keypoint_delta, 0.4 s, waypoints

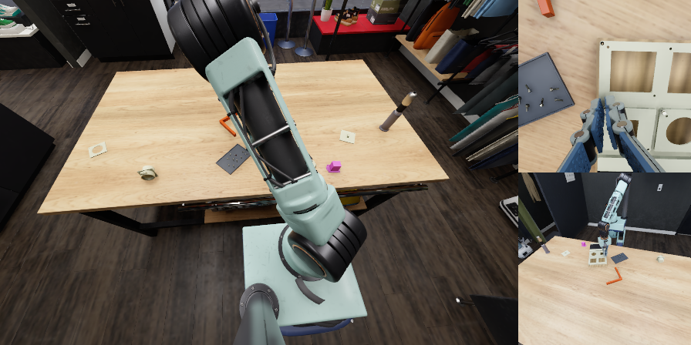R 5 598 529, 0 100 0, 74 0 67, 5. Base. Camera 1428, 0 86 50, 100 0 0

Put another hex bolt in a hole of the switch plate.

R504504501499501511500501489 B500500500
